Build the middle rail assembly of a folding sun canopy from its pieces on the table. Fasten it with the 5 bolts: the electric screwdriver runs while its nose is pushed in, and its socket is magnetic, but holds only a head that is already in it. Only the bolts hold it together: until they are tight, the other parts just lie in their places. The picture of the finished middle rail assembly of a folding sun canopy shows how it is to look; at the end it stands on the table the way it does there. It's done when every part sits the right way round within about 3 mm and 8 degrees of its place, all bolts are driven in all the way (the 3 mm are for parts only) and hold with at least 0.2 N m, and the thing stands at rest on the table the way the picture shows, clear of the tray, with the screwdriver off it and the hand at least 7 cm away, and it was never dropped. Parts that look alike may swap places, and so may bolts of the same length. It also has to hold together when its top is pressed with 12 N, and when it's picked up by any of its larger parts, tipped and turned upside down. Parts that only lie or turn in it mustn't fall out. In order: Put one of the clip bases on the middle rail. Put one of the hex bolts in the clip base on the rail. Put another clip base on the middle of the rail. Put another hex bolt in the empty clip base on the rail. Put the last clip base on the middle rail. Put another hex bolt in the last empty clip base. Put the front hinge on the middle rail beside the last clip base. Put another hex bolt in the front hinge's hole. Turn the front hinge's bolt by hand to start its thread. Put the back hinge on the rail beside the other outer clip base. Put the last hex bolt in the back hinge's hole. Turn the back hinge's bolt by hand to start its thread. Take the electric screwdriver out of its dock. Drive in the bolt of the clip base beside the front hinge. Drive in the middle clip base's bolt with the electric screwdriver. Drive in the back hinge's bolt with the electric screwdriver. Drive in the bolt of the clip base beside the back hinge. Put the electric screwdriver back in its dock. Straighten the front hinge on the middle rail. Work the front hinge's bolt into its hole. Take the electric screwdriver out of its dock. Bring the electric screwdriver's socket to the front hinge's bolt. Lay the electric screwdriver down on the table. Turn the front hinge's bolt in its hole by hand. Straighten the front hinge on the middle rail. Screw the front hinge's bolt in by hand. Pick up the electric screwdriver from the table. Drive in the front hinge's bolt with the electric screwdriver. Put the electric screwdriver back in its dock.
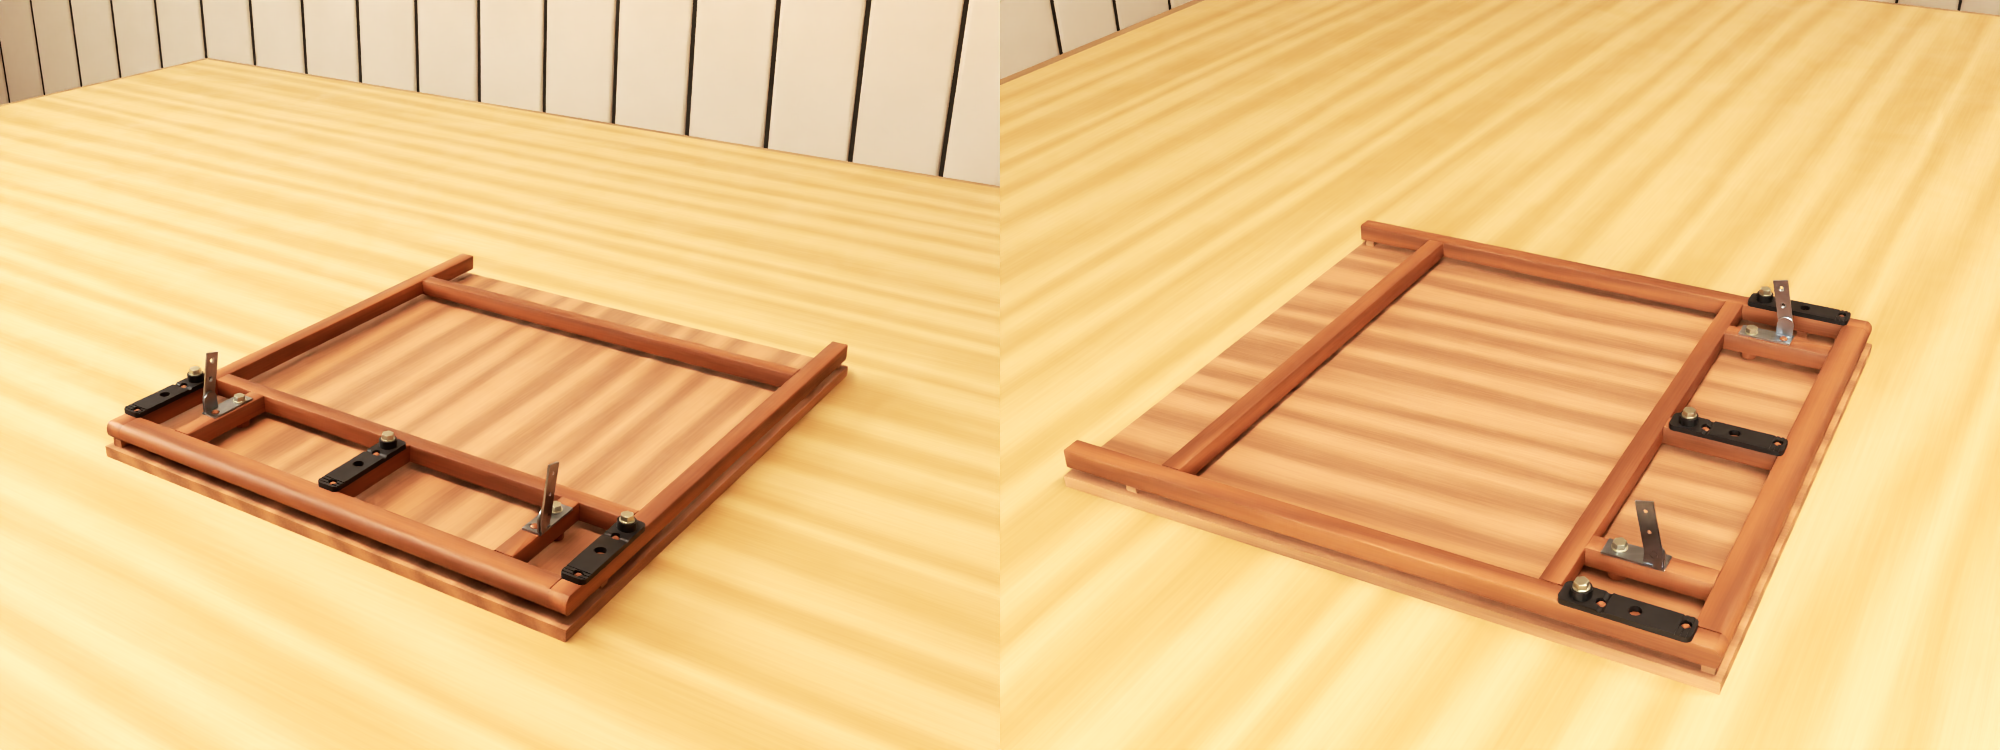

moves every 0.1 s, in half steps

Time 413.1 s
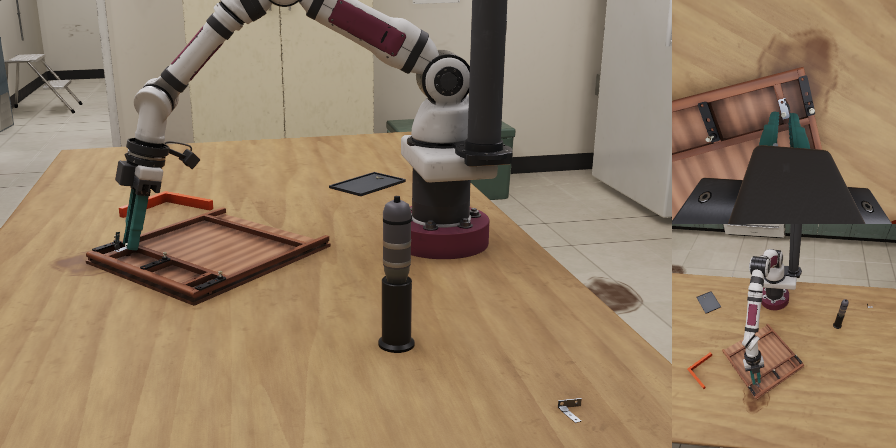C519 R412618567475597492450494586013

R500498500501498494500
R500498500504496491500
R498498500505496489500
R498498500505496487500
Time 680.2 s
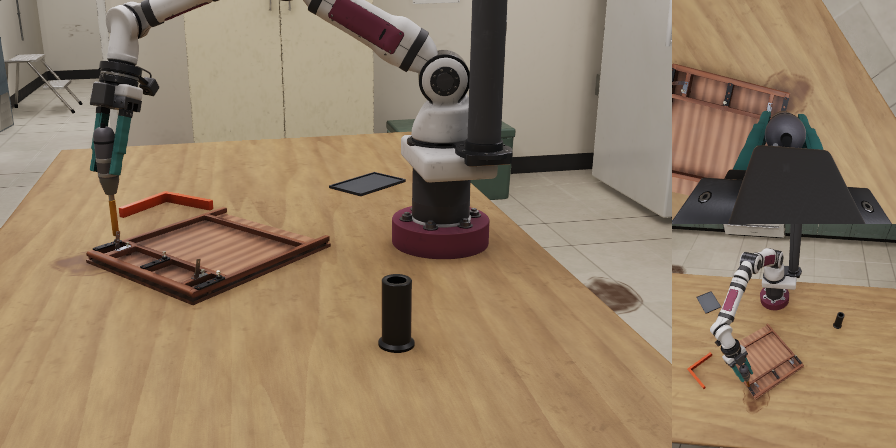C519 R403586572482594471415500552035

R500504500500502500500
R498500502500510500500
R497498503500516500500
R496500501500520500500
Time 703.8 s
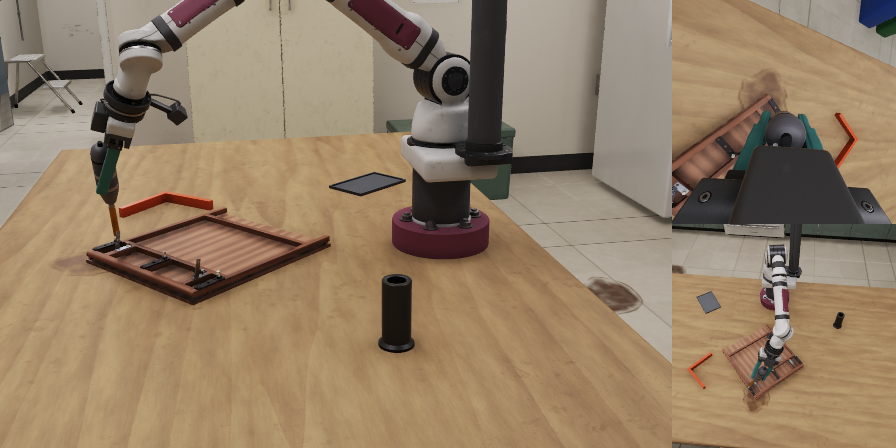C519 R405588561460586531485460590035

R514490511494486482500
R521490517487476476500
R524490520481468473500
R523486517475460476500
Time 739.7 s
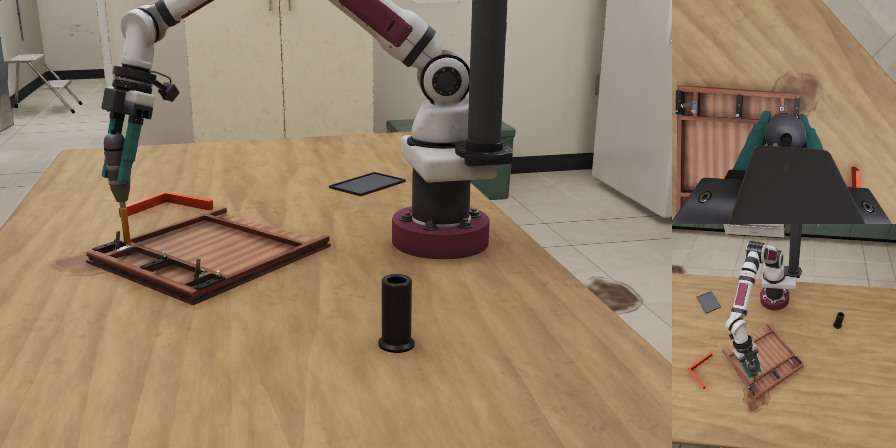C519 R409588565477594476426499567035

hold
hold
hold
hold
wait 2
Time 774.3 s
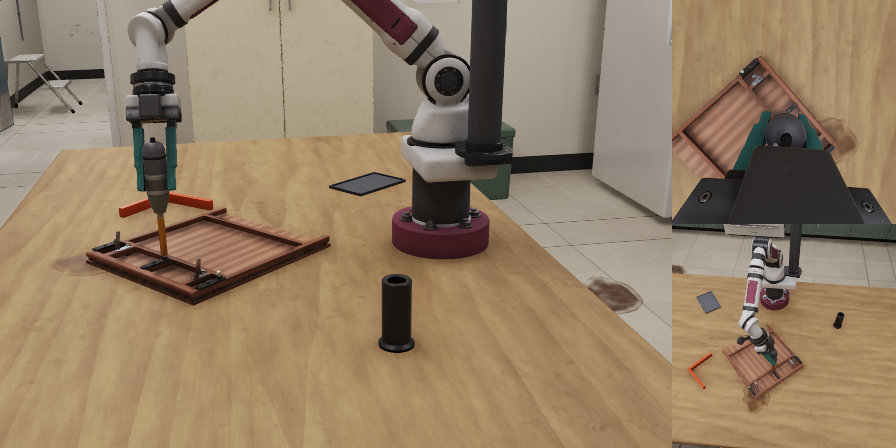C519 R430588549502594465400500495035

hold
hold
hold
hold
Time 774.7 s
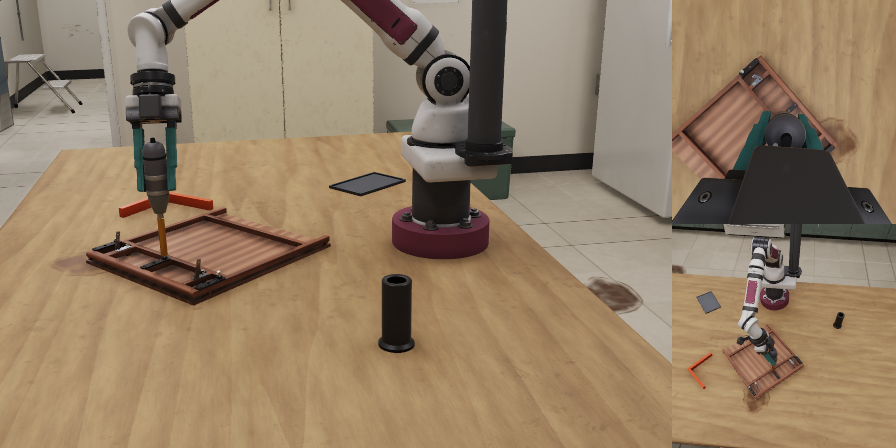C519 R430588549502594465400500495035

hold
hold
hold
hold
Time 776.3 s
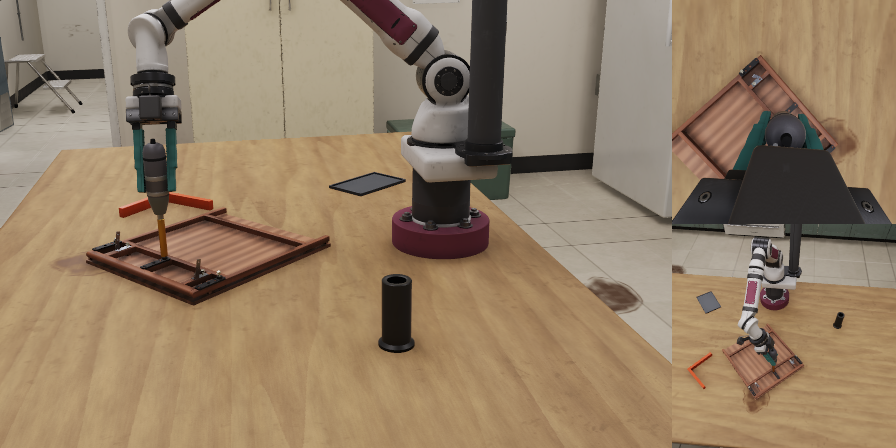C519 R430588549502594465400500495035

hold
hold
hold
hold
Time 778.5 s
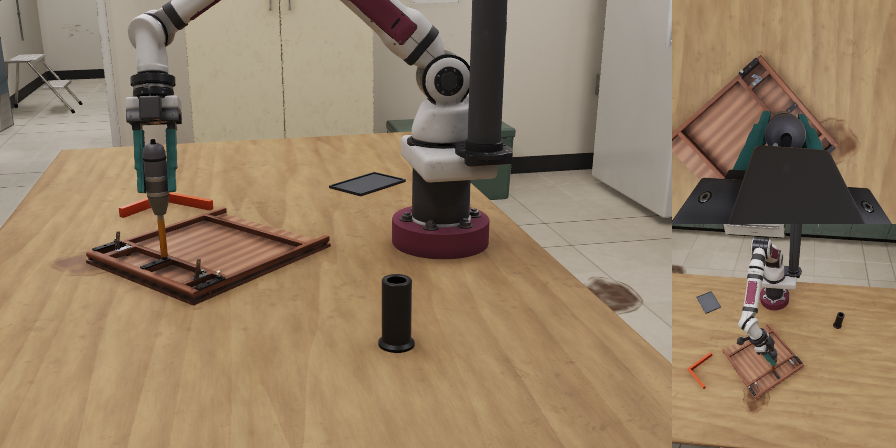C519 R430588549502594465400500495035

hold
hold
hold
hold
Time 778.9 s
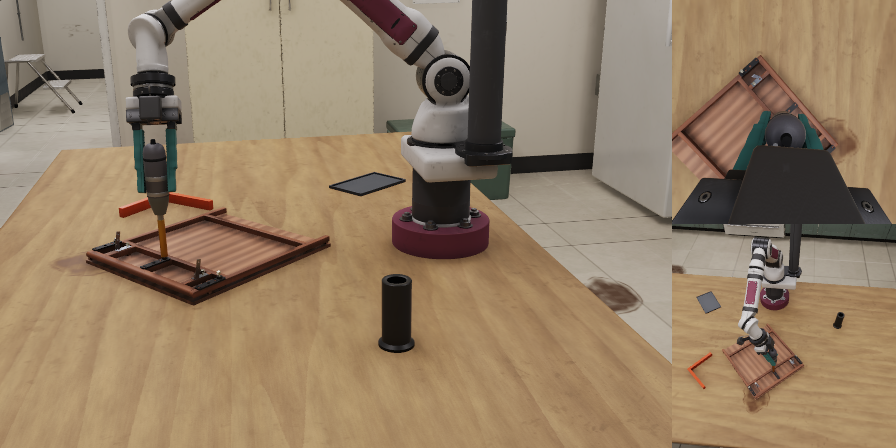C519 R430588549502594465400500495035

hold
hold
R502504500
R506500501500500502500
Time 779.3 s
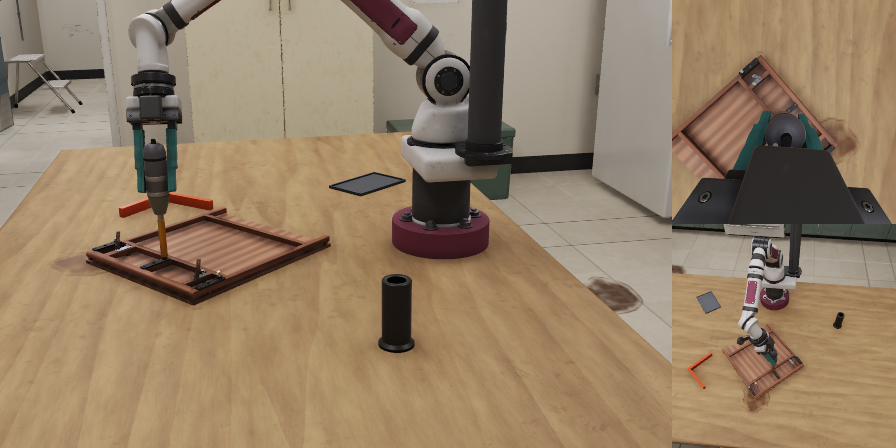C519 R430588549501594465400499495035

R510500500501500506500
R514502501500500508500
R518502502500498510500
R520502502499498512500
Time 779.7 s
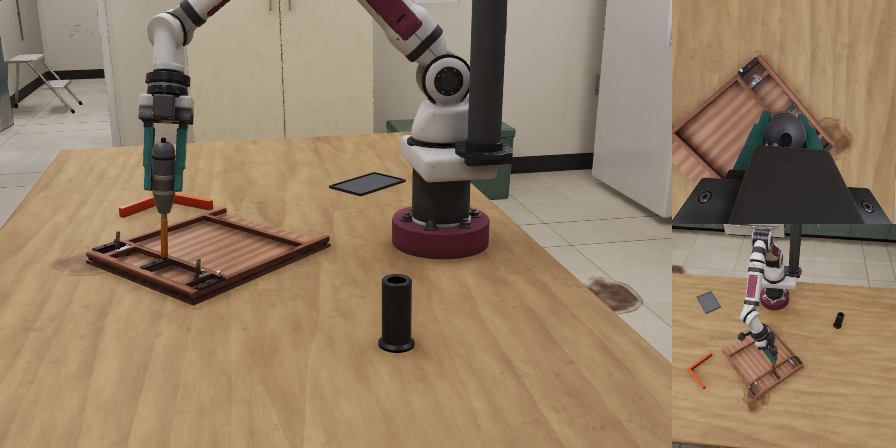C519 R433588550492593464401490495035

R520504501499500512500
R518504500501500513500
R518504500502500511500
R518504502500498510500
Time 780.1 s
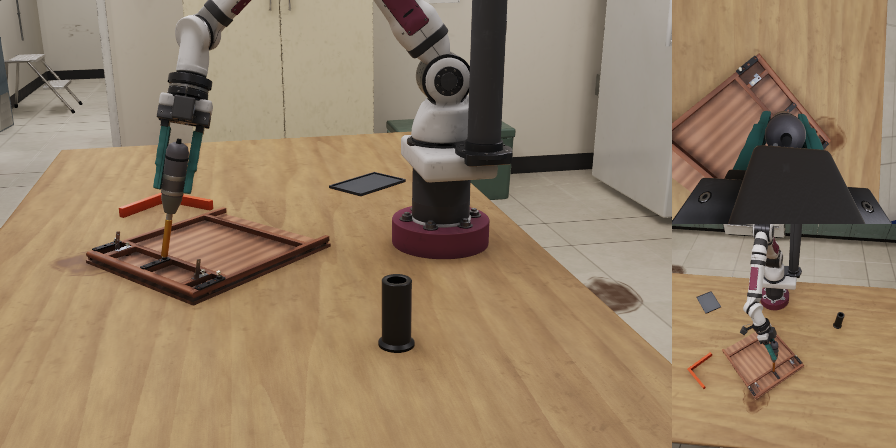C519 R436588550481591463403478495035

R518506500499498512500
R518506500501500513500
R518506500502500511500
R518506502500498510500
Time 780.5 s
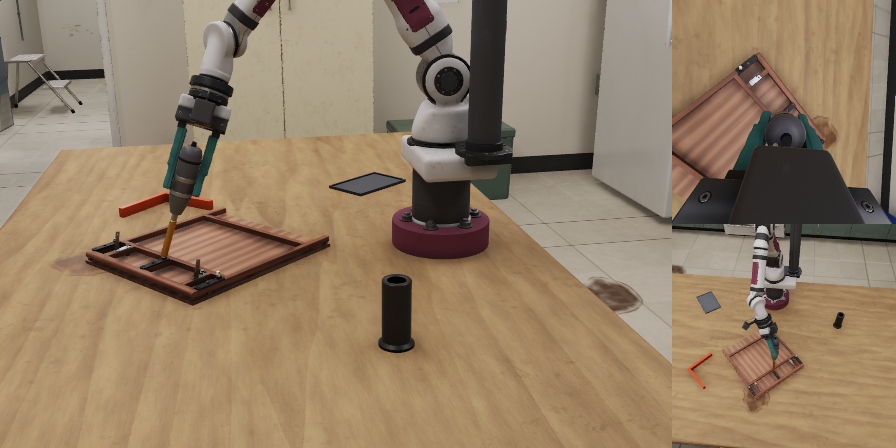C519 R439589550470588463406466495035

R518508502500498510500
R514508501500500508500
R510506502501500504500
R506504501502500500500
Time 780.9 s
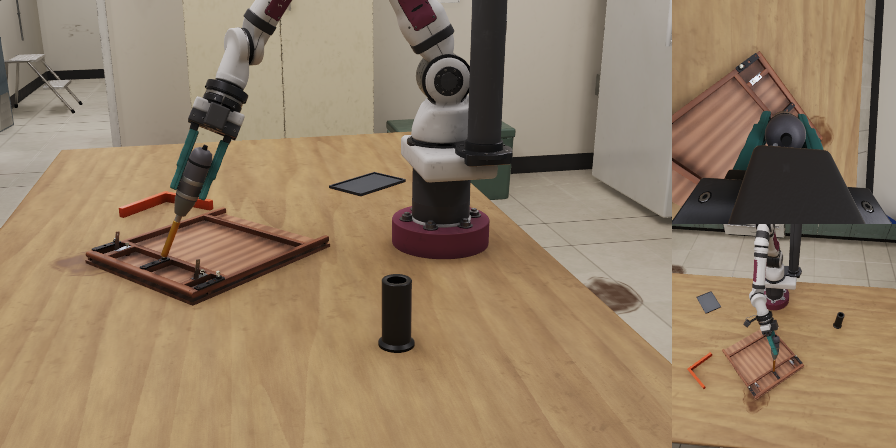C519 R442590550463585462409459495035

R504496501
R503486503
R502484502
hold
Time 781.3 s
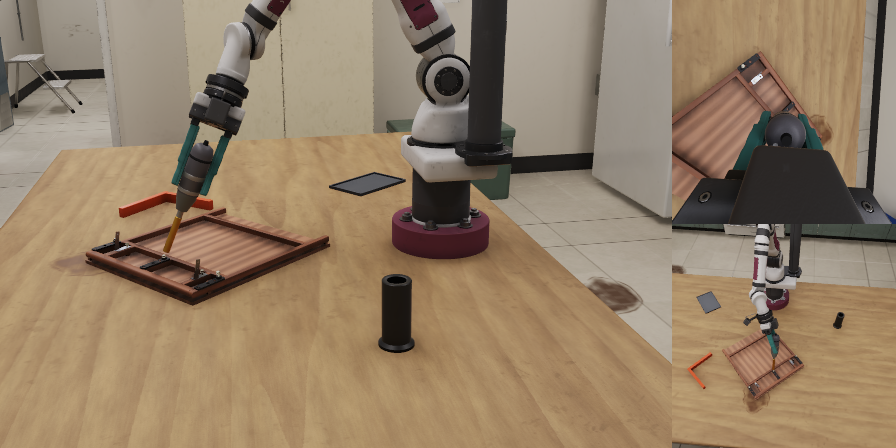C519 R442588550464586463409460495035

hold
hold
hold
hold
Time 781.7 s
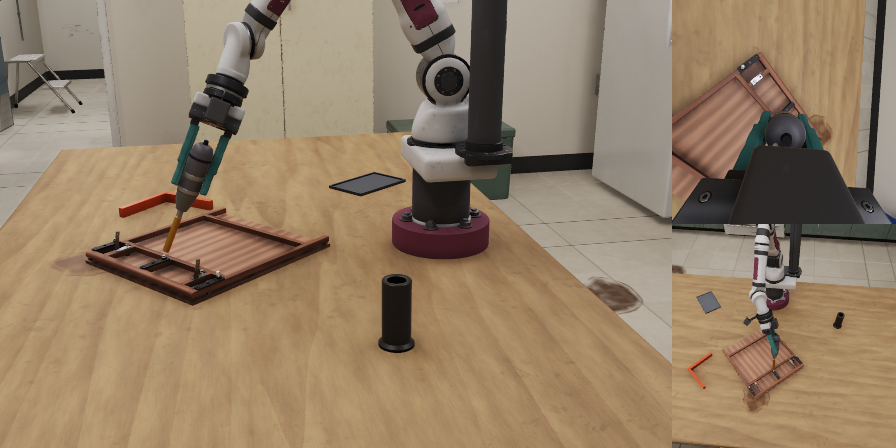C519 R442588550464586463409460495035

hold
hold
hold
hold
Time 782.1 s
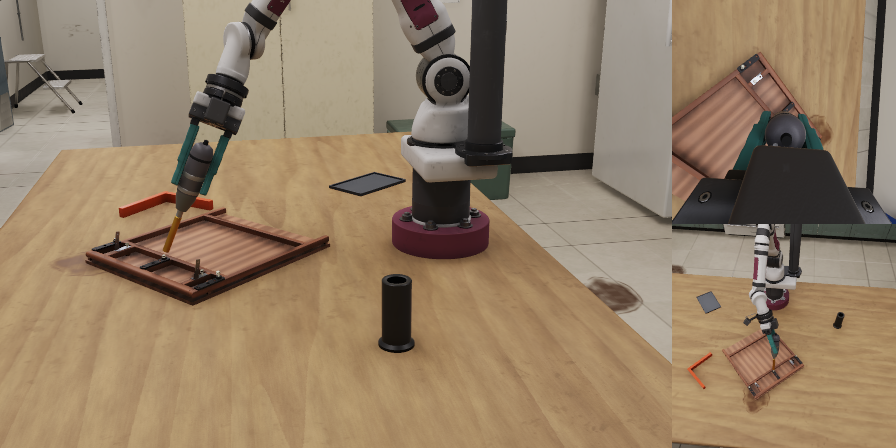C519 R442588550464586463409460495035

hold
hold
hold
hold
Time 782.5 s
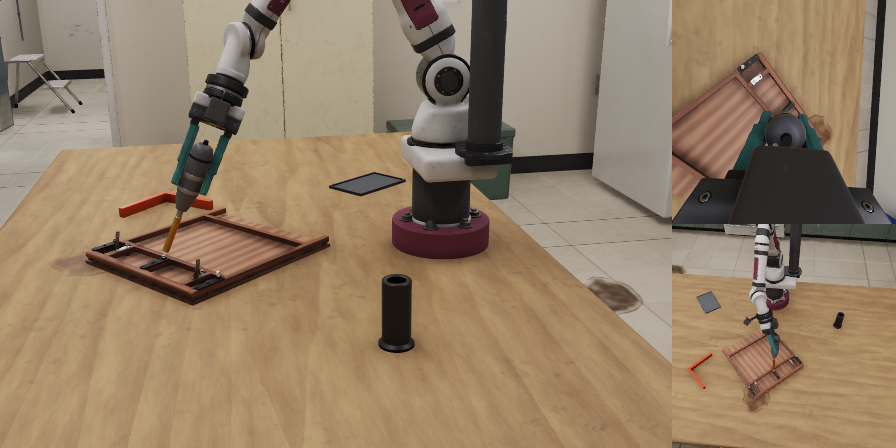C519 R442588550464586463409460495035

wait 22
R500496500
R500492498
R504488493498504498500
R506482485494512490500
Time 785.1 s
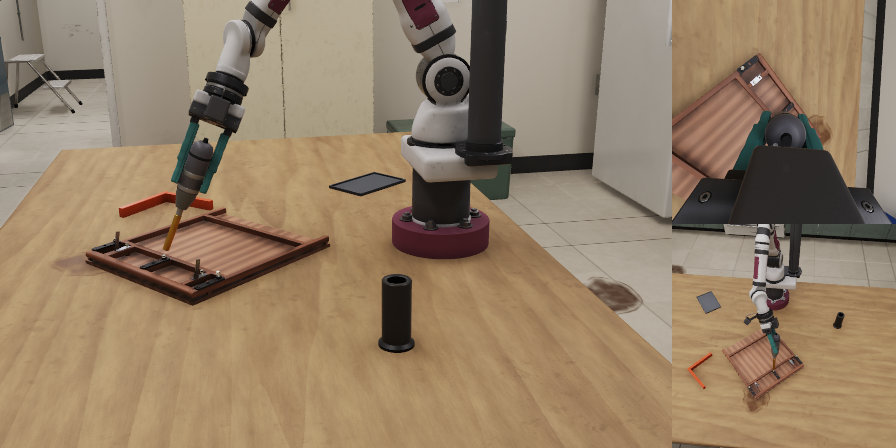C519 R442587550464586463408460496035

R508476475491522486500
R512472466488532479500
R513472460488540473500
R511474459489548469500
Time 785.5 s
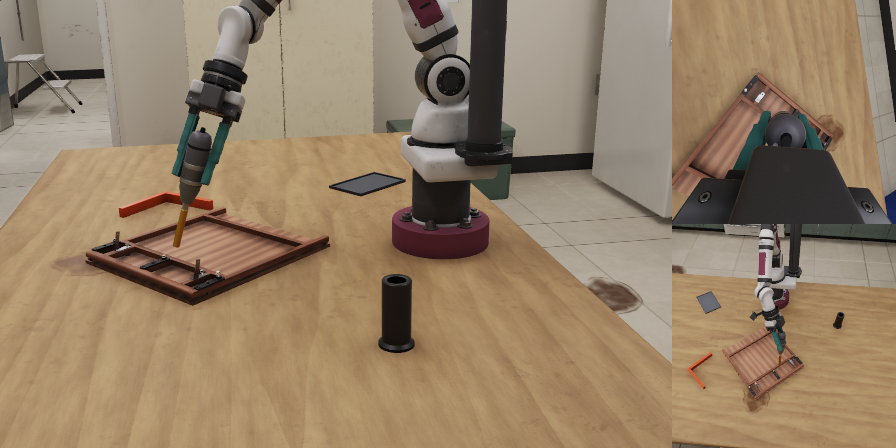C519 R445582543469588464405474519035

R511478461491552469500
R510484465494554472500
R509488471498552475500
R505496479498544481500
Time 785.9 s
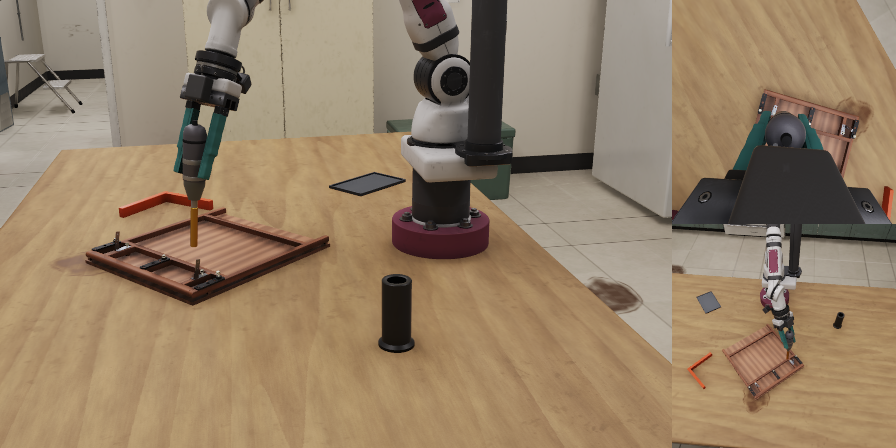C519 R447578536475592471416494554035

R503502486499532487500
R504506493497518493500
R503506497498508498500
hold
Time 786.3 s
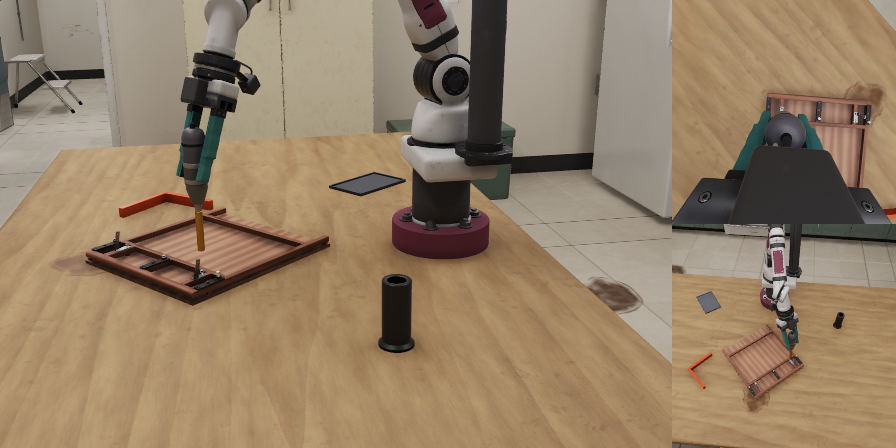C519 R447579534476593474425499566035

hold
hold
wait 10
R500502500
R500510502
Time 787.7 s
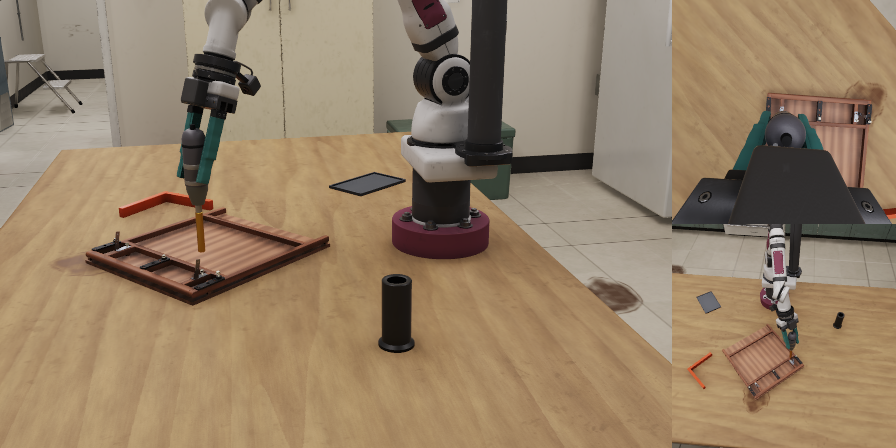C519 R447580534476594474425499566035

R500516502
R500518500
R500516498
R500514498
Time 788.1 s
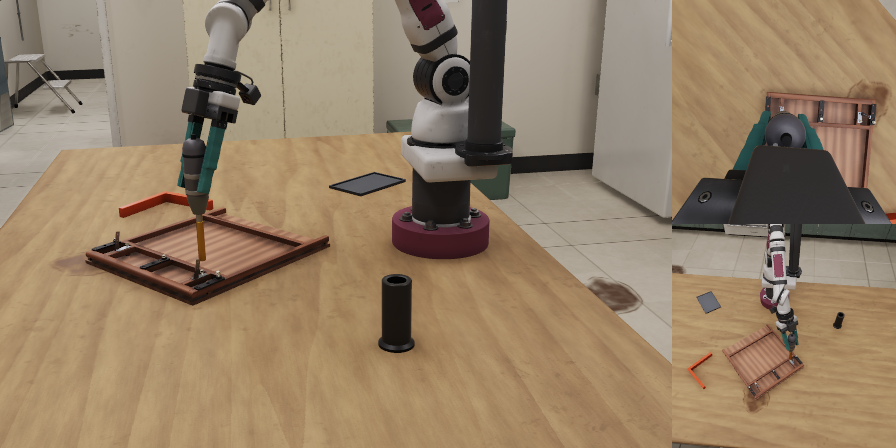C519 R447584534476594474425499566035

R500510498
R500508498
R500506498
R500504500
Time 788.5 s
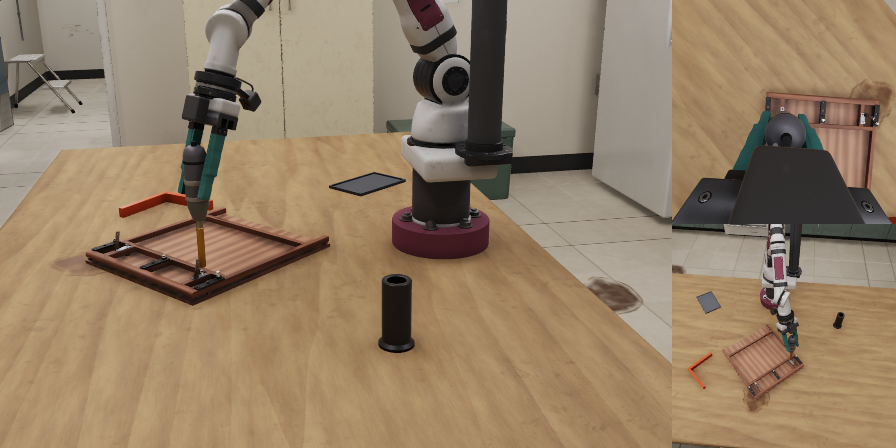C519 R447586533476594474425499566035

hold
R500500500
R500502500
hold
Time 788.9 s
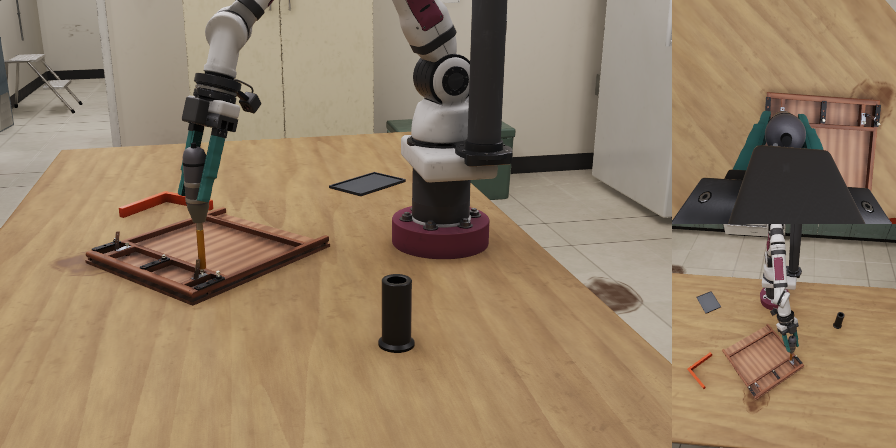C519 R447587533476594474425499566035

R500500500
R500500500
hold
R498500498
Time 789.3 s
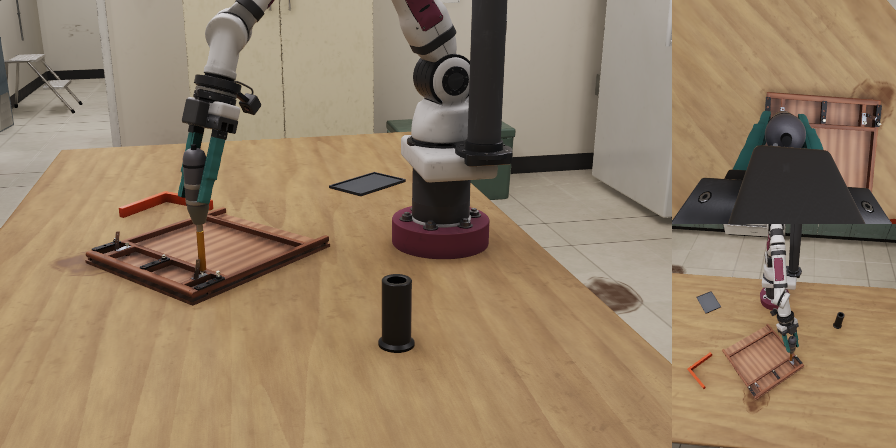C519 R447587533476594474425499566035

R500500498
R502500500
R502500502
R499500504
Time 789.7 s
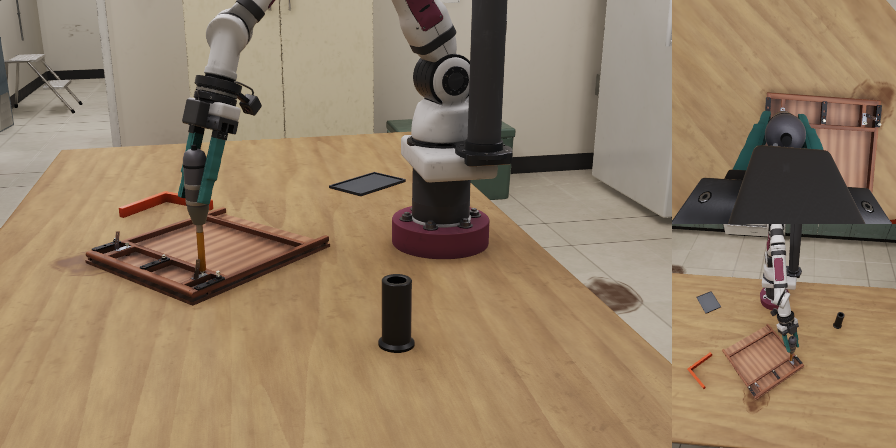C519 R447587533476593474425499566035

hold
R498500502
R498500500
R498500500
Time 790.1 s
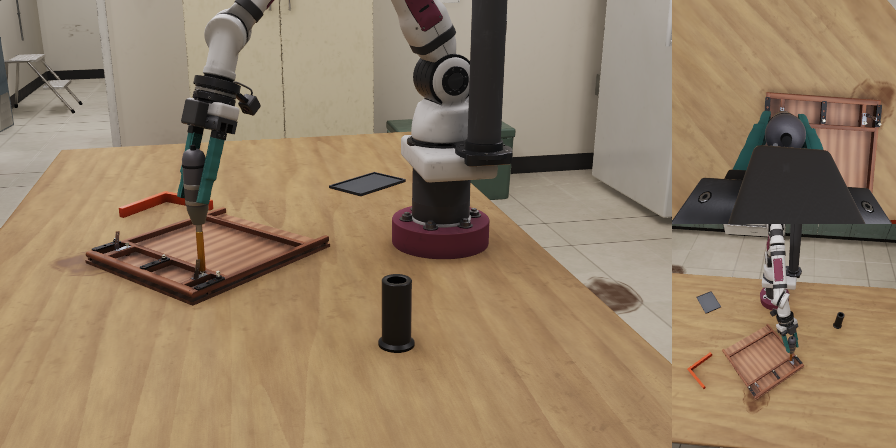C519 R447587533476594474425500566035

R500502498
R503502497
hold
R502502500
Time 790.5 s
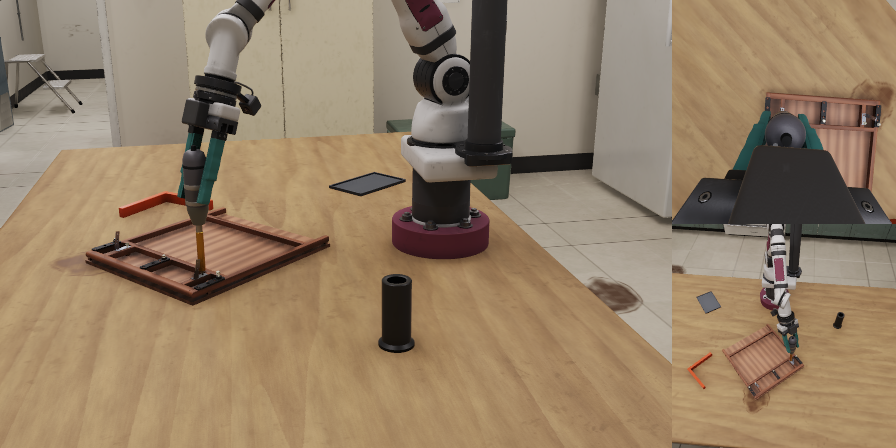C519 R447587533476594474425499566035

hold
hold
hold
hold
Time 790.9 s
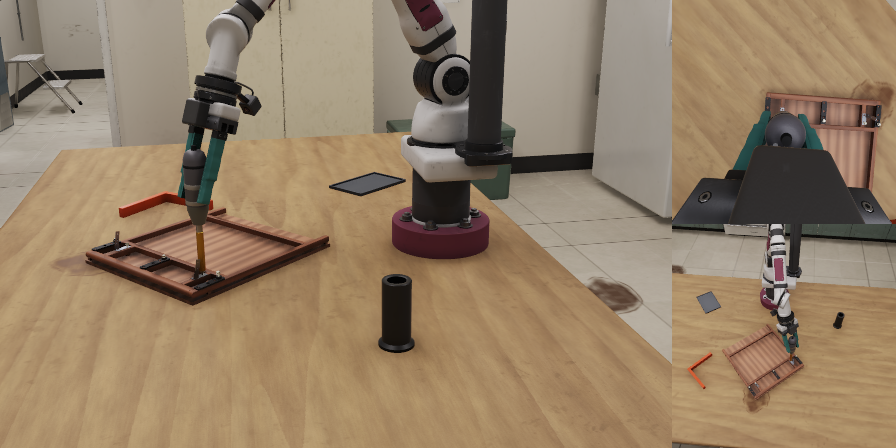C519 R447587533476593474425499566035

hold
hold
hold
hold
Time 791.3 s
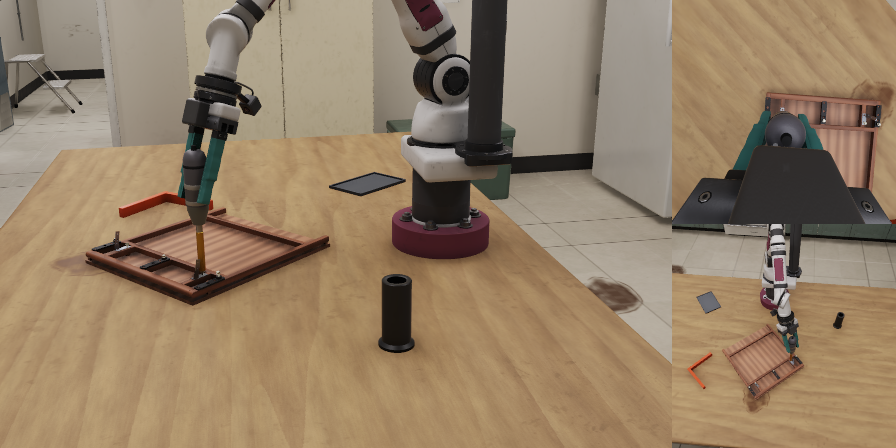C519 R447587533476593474425499566035

hold
hold
hold
hold
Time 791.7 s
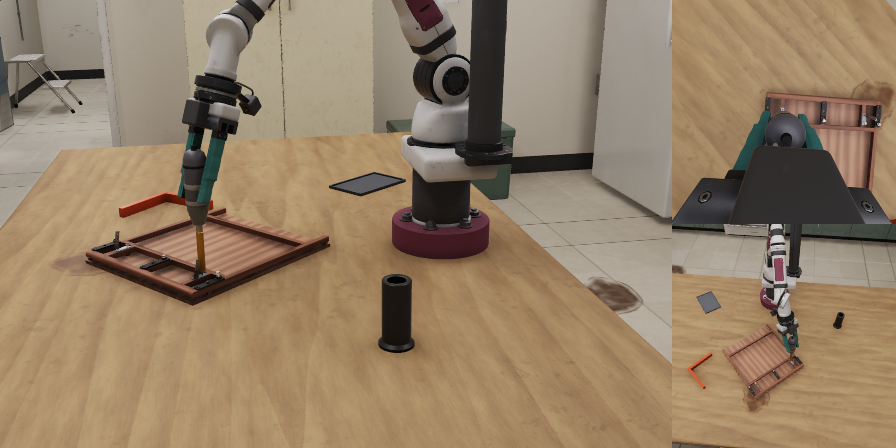C519 R447587533476593474425499566035

hold
hold
R502502500500494498500
R500500500500488498500
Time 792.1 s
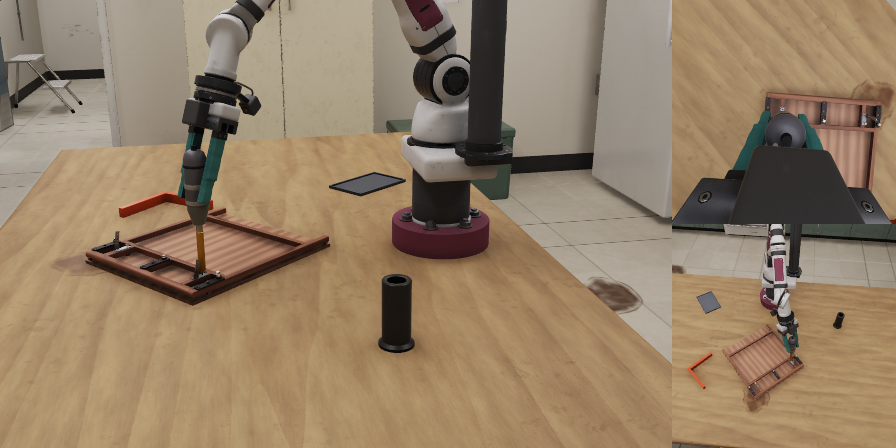C519 R447587533476594474424499565035

R500500500500482498500
R500500498500480500500
R503500497500480500500
R503502497500480500500
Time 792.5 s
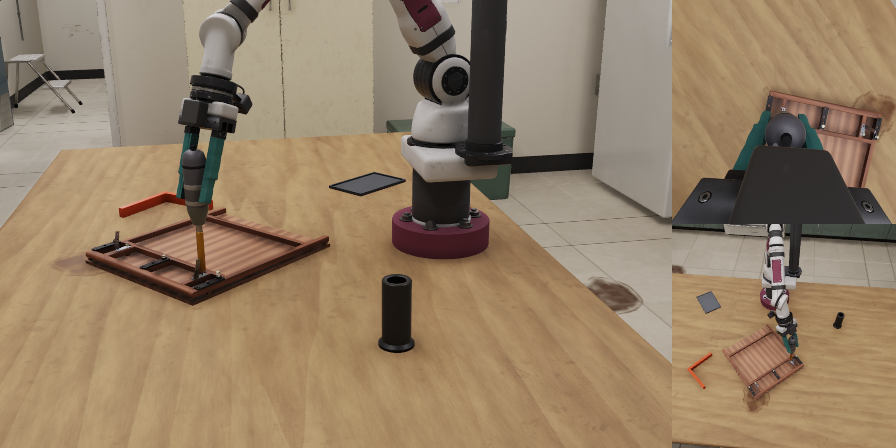C519 R447587533480594471416499554035

R504502499500480500500
R504502501500480500500
R503502503500480498500
R502502502500480498500
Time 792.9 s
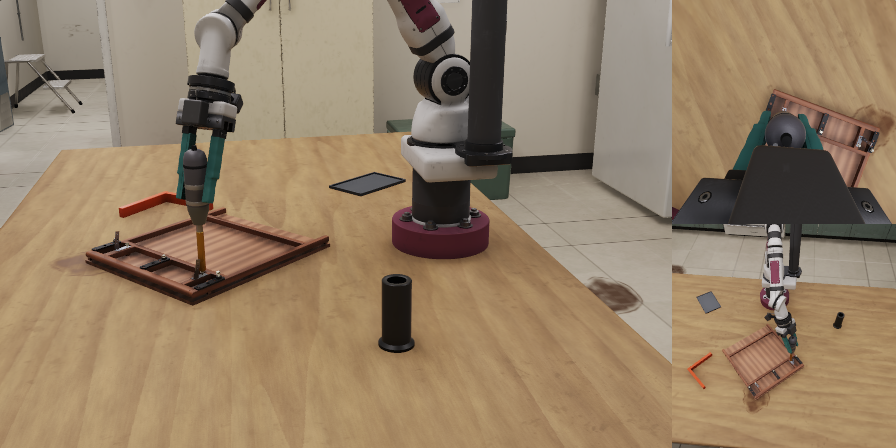C519 R448587533484594468409499541035

R502504502500480498500
R500504500502482498500
R500504500502486498500
R502504500
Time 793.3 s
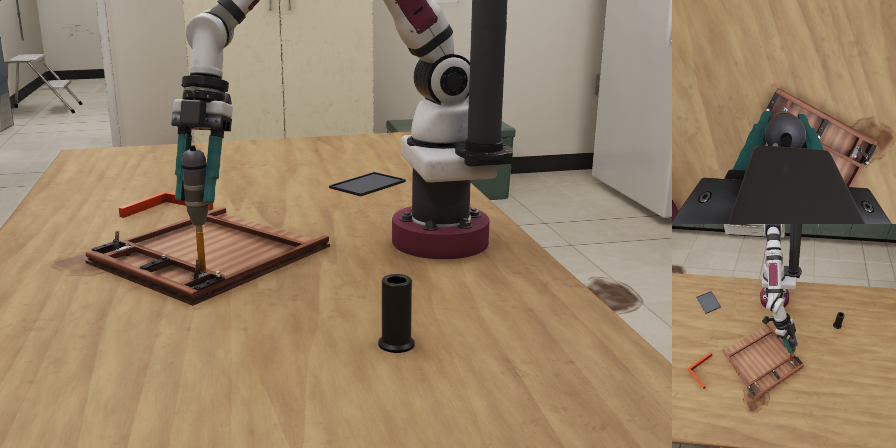C519 R448587533489594467404499529035

hold
hold
hold
hold
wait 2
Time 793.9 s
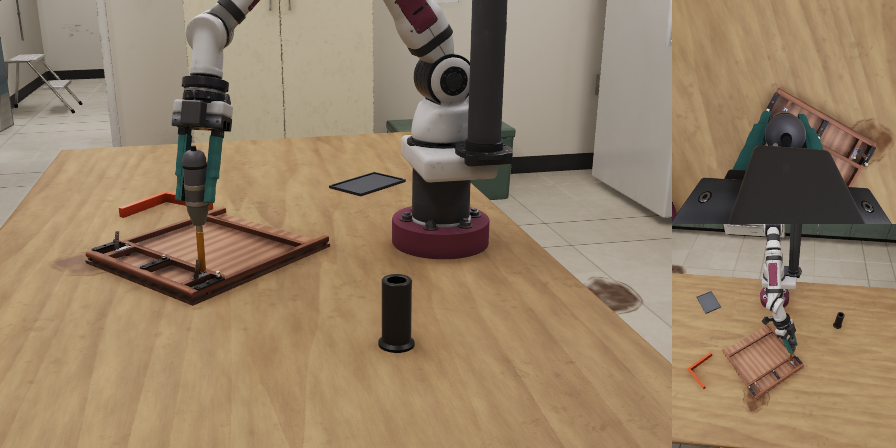C519 R448587533489594467404499529035

hold
hold
hold
hold
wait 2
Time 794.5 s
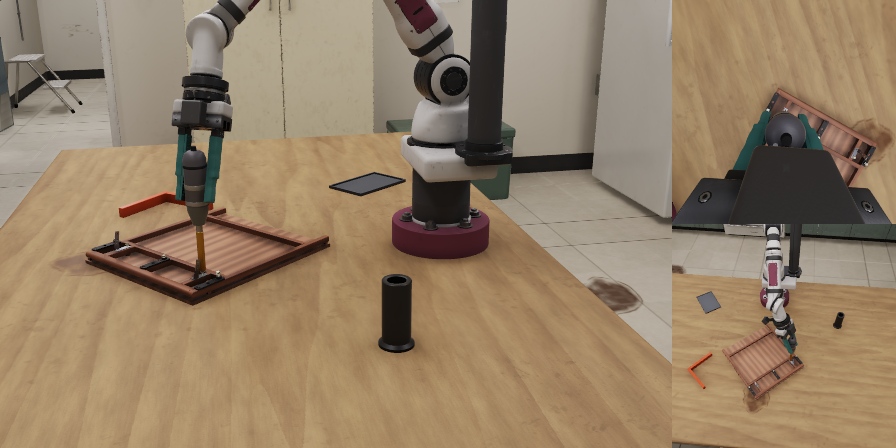C519 R448587533489594467404499529035

hold
hold
R500502498
hold
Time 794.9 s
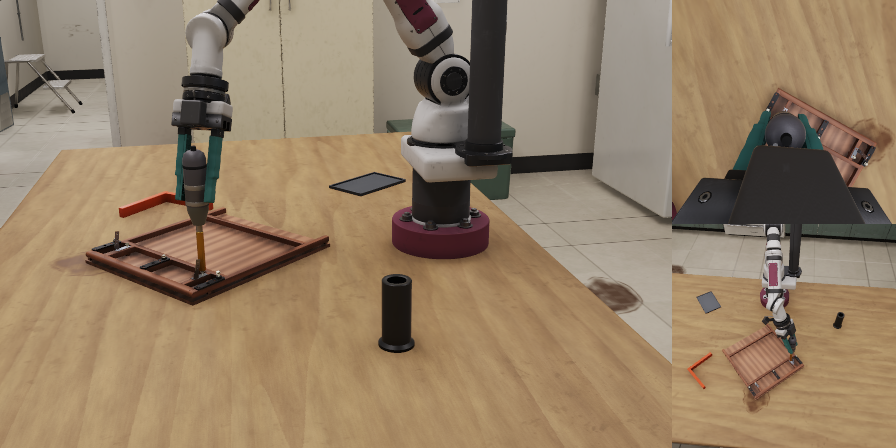C519 R448587533489594467404499529035

R500504498
R500508500
R500512500
R500512500
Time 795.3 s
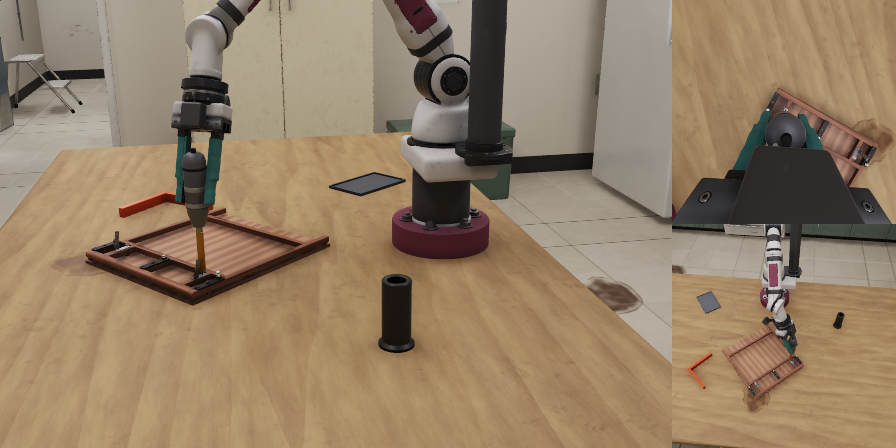C519 R448588533489594467404499529035

hold
hold
hold
hold
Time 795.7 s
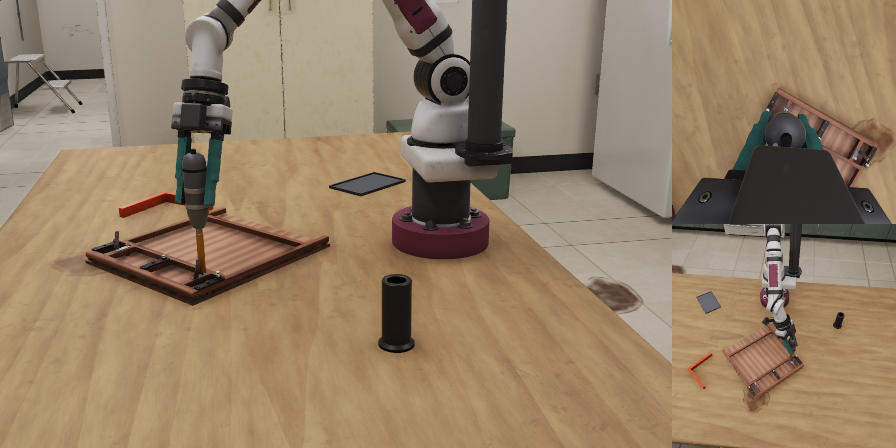C519 R448589533489594467404499529035

hold
hold
hold
R500506500
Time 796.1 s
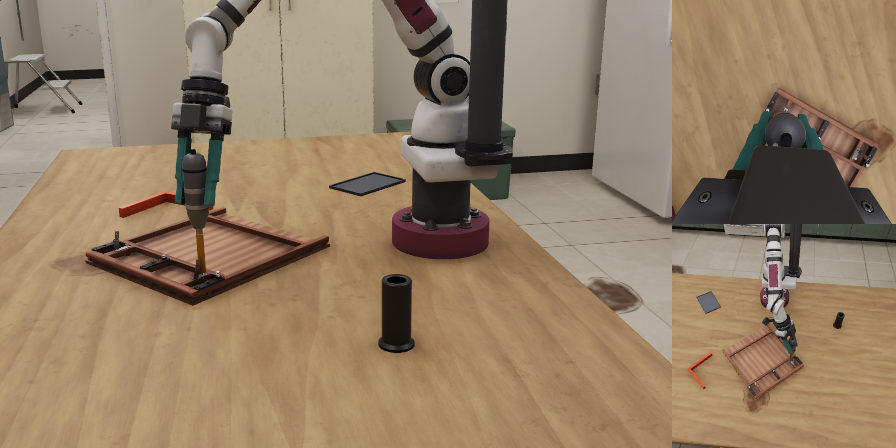C519 R448589533489594467404499529035

hold
hold
hold
hold
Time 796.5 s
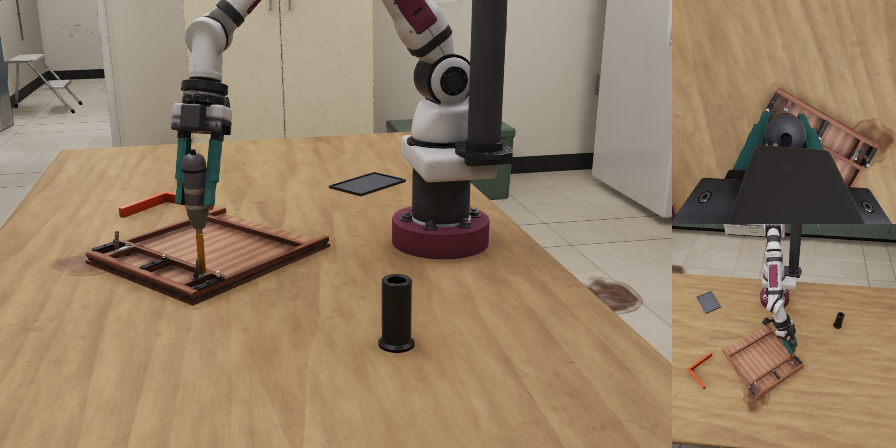C519 R448589533489594467404499529035

hold
hold
hold
hold
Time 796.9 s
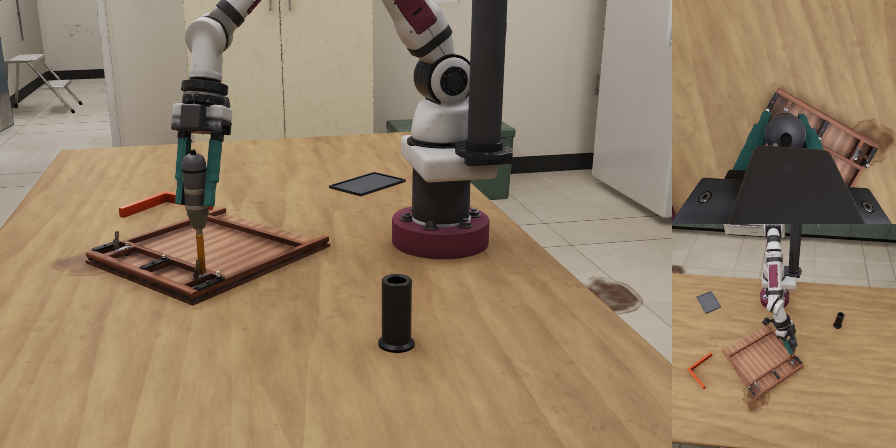C519 R448589533489594467404499529035

hold
hold
hold
hold
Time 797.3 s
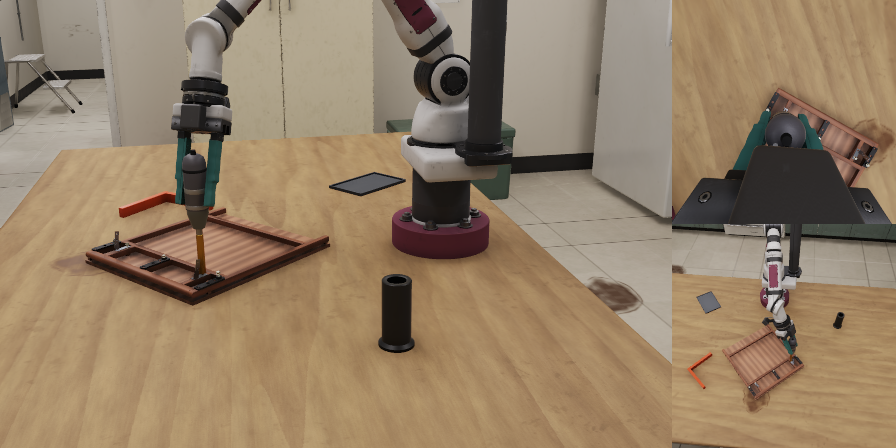C519 R448589533489594467404499529035

hold
R500506500
hold
hold
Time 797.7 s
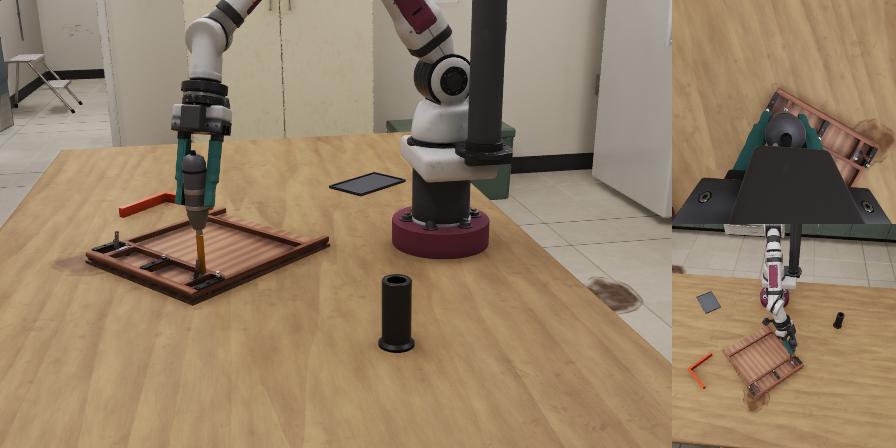C519 R448589533489594467404499529035

hold
hold
hold
hold
